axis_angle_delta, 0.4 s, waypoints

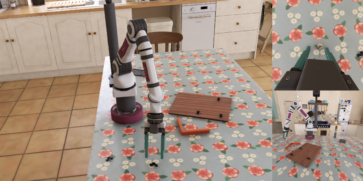R 109 -390 46, -9 -39 -92, -97 22 0, 52. Camera 45 -1306 819, 1 89 -46, 100 -4 -7

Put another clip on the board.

position: -0.5 -0.1 -0.8; rotation: -0.06 -0.24 -0.97 2.7
